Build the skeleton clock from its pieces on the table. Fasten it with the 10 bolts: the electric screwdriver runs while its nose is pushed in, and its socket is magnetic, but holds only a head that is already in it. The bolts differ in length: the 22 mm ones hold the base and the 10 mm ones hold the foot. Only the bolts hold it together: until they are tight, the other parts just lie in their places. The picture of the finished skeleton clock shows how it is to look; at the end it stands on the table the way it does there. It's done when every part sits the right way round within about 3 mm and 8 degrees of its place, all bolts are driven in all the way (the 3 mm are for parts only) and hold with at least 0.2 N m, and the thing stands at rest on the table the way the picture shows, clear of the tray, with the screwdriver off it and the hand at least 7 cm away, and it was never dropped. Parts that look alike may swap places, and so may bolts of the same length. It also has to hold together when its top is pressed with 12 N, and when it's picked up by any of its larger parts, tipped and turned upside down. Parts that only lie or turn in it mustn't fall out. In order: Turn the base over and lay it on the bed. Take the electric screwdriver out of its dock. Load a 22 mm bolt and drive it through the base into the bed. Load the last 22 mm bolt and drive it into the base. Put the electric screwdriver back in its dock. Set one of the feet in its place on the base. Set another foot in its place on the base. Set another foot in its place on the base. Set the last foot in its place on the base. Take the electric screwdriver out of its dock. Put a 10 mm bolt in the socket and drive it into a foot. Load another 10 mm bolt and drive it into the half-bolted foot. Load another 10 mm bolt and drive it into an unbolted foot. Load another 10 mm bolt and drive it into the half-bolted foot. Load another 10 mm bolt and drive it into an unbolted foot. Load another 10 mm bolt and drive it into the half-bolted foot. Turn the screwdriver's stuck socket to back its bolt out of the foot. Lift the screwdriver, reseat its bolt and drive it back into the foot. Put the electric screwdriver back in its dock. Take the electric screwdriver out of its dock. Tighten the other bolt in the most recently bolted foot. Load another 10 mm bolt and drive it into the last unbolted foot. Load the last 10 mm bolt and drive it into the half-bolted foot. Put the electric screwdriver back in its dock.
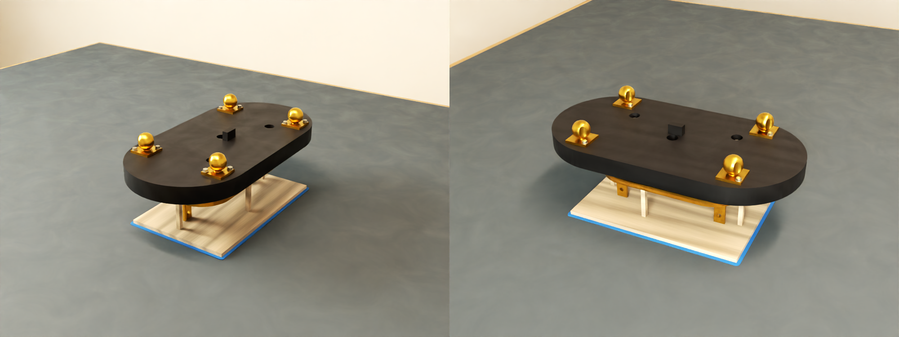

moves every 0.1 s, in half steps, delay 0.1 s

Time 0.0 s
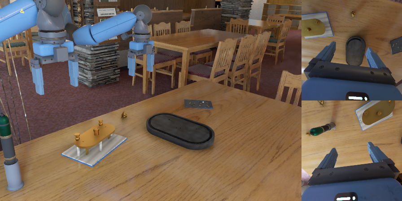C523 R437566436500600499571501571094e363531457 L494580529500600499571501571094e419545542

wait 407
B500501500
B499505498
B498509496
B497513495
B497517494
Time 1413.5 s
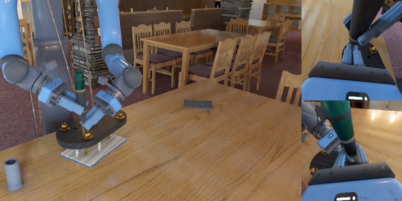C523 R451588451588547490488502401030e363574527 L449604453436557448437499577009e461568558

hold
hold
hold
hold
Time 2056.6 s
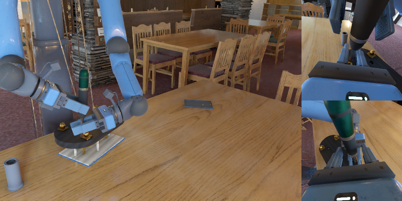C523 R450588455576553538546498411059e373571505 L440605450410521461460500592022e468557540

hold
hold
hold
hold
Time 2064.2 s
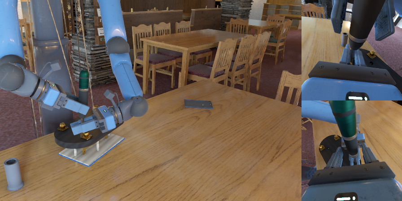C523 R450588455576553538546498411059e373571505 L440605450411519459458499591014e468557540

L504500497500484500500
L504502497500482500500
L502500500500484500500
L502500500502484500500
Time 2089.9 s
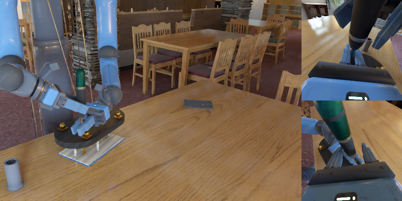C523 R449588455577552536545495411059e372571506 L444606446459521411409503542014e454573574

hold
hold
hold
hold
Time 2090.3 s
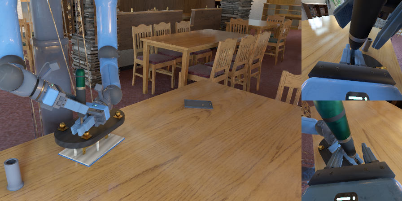C523 R449588455577552536545495411059e372571506 L444606446460521411409503542014e454573574

hold
hold
hold
hold
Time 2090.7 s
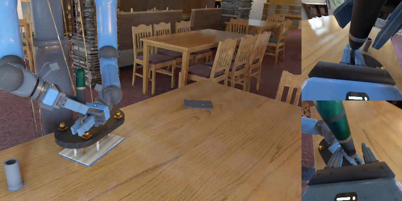C523 R449588455577552536545495411059e372571506 L444606446460521411409503542014e454573574

hold
hold
hold
hold
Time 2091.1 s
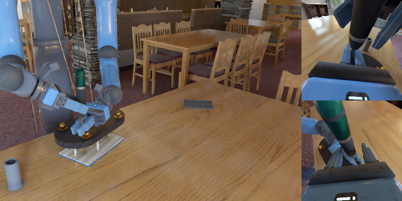C523 R449588455577552536545495411059e372571506 L444606446459521411409503542014e454573574

hold
hold
hold
L503500504500500500514
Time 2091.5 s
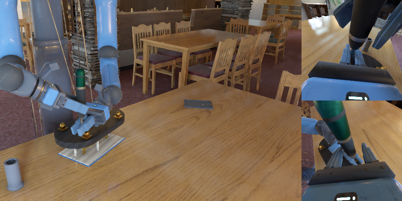C523 R449588455577552536545495411059e372571506 L444606446460521411409503542014e454573574

L502500502500498500508
hold
hold
hold
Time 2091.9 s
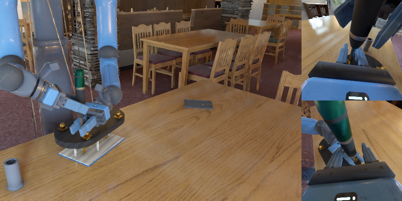C523 R449588455577552536545495411059e372571506 L444606446460521411409503541027e454573574

hold
hold
hold
hold
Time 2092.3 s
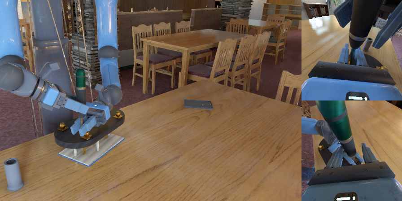C523 R449588455577552536545495411059e372571506 L444606446460521411409503541022e454573574

hold
hold
hold
hold
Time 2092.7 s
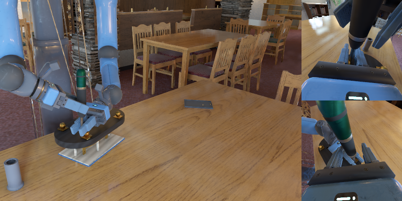C523 R449588455577552536545495411059e372571506 L444606446460521411409503541022e454573574

hold
hold
hold
hold
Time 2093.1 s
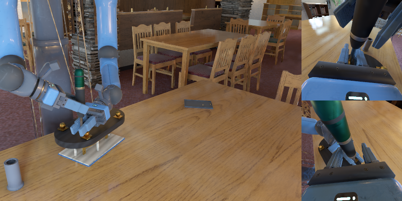C523 R449588455577552536545495411059e372571506 L444606446460521411409503541022e454573574

hold
hold
hold
hold
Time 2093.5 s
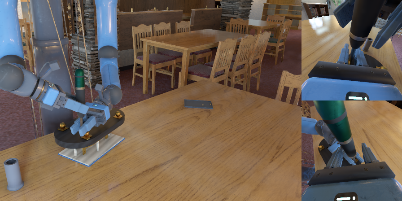C523 R449588455577552536545495411059e372571506 L444606446460521411409503541022e454573574

hold
hold
hold
hold
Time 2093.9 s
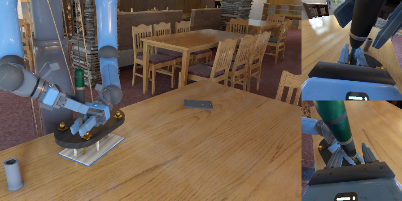C523 R449588455577552536545495411059e372571506 L444606446460521411409503541022e454573574

hold
hold
hold
hold
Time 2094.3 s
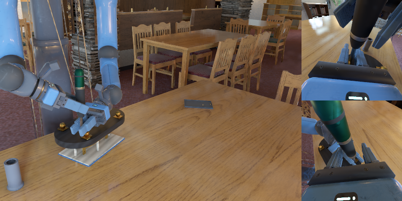C523 R449588455577552536545495411059e372571506 L444606446460521411409503541022e454573574

hold
hold
hold
hold
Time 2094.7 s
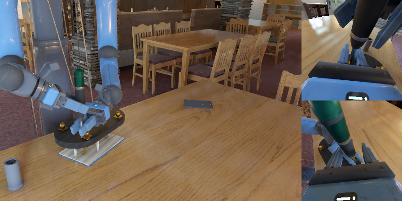C523 R449588455577552536545495411059e372571506 L444606446460521411409503541022e454573574

hold
hold
hold
hold
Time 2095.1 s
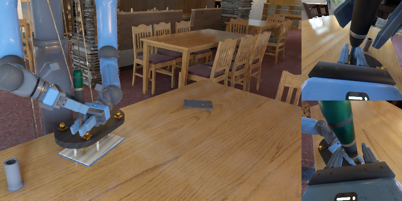C523 R449588455577552536545495411059e372571506 L444606446460521411409503541022e454573574

hold
hold
hold
hold
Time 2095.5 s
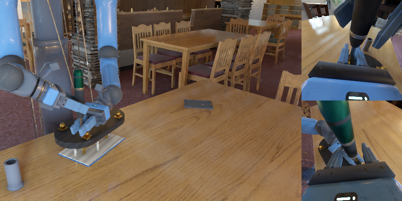C523 R449588455577552536545495411059e372571506 L444606446460521411409503541022e454573574

hold
hold
hold
hold
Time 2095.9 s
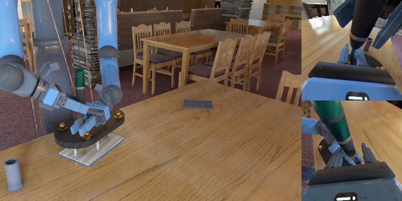C523 R449588455577552536545495411059e372571506 L444606446460521411409503541022e454573574

hold
hold
hold
hold
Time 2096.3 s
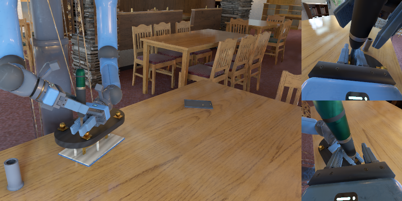C523 R449588455577552536545495411059e372571506 L444606446460521411409503541022e454573574

hold
hold
hold
hold
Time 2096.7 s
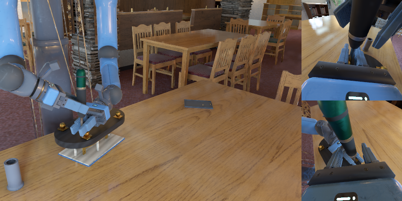C523 R449588455577552536545495411059e372571506 L444606446460521411409503541022e454573574

hold
hold
hold
hold
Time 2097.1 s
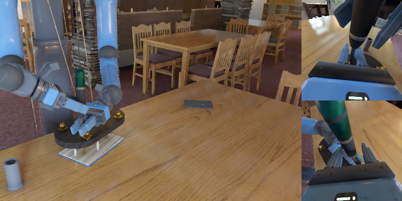C523 R449588455577552536545495411059e372571506 L444606446460521411409503541022e454573574

hold
hold
hold
hold
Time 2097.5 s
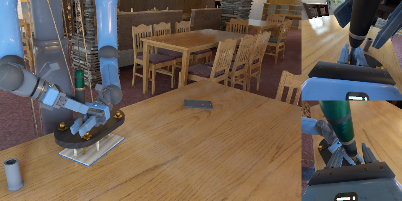C523 R449588455577552536545495411059e372571506 L444606446460521411409503541022e454573574

hold
hold
hold
hold
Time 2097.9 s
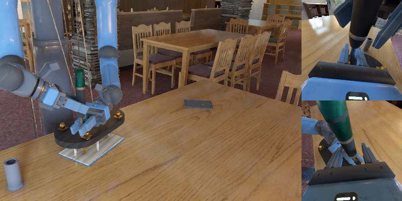C523 R449588455577552536545495411059e372571506 L444606446460521411409503541022e454573574

hold
hold
hold
L500500502500502500500
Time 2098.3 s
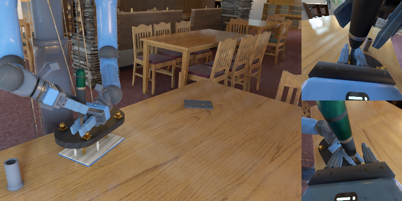C523 R449588455577552536545495411059e372571506 L444606446460521411409503541022e454573574

R498498500500500498500 L496500503500514498500
L492500503502526498500
R498500498502500498500 L492498503502530498500
R498502498501500496500 L495498505502532498500
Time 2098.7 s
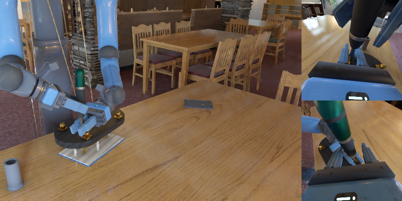C523 R449588455578551536545494411059e372571506 L443606447452522415414504550022e455572571

R498500500 L495498505502532498500
R498500500502500498500 L493500505502532498500
R498500500 L493500505502532498500
R498500500500500498500 L495500505500532498500
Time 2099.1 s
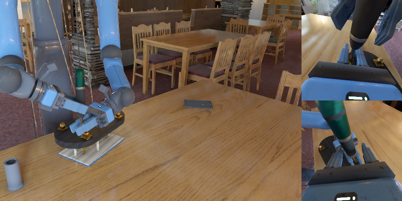C523 R449588455579549537545494411059e372571506 L442606448433523429428505569022e459570563

L495500505500532498500
L495500505501532496500
L495500507501532496500
L495500509502530498500
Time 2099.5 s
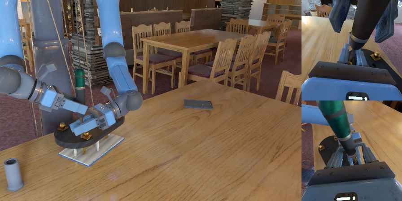C523 R449588455579549537545494411059e371571506 L440606449419524447447506585022e464565551

L499500504502520500500
L500500502
hold
hold
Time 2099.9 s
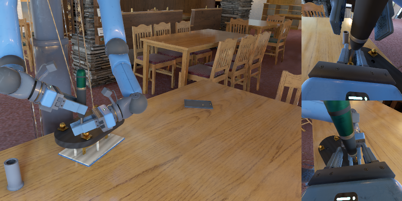C523 R449588455579549537545494411059e371571506 L440606450412525460460506592022e467559542

hold
hold
hold
hold
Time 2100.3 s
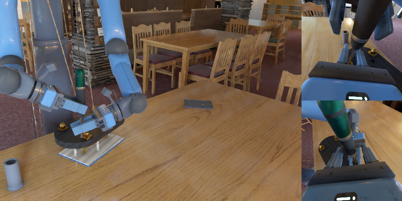C523 R449588455579549537545494411059e371571506 L440606450412525460460506592022e467559542

hold
hold
hold
hold
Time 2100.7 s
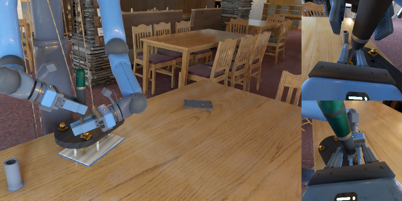C523 R449588455579549537545494411059e371571506 L440606450412526460460506591022e467559542

hold
hold
hold
hold
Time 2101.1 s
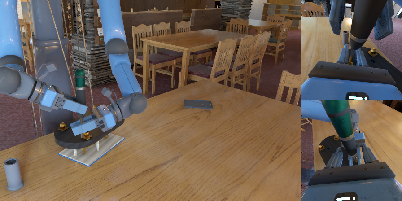C523 R449588455579549537545494411059e371571506 L440606450412526460460506591022e467559542

hold
hold
hold
hold
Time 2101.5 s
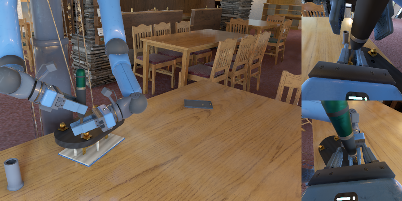C523 R449588455579549537545494411059e371571506 L440606450412526460460506591022e467559542

hold
hold
hold
hold
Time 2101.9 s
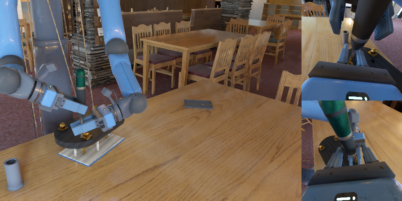C523 R449588455579549537545494411059e371571506 L440606450412526460460506591022e467559542

hold
hold
hold
hold
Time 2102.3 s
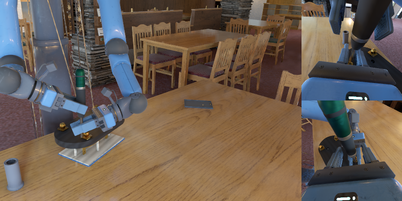C523 R449588455579549537545494411059e371571506 L440606450412526460460506591022e467559542

hold
hold
hold
hold
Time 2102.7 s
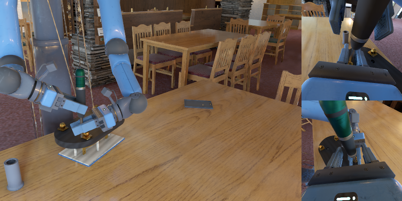C523 R449588455579549537545494411059e371571506 L440606450412526460460506591022e467559542

hold
hold
hold
hold
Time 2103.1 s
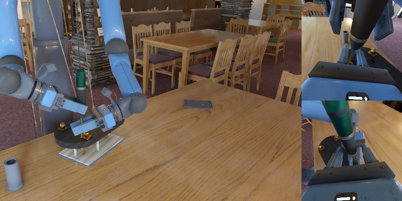C523 R449588455579549537545494411059e371571506 L440606450412526460460506591022e467559542

hold
hold
hold
hold
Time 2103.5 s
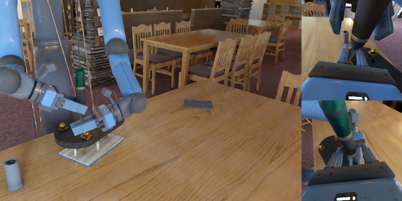C523 R449588455579549537545494411059e371571506 L440606450412526460460506591022e467559542

hold
hold
hold
hold
hold
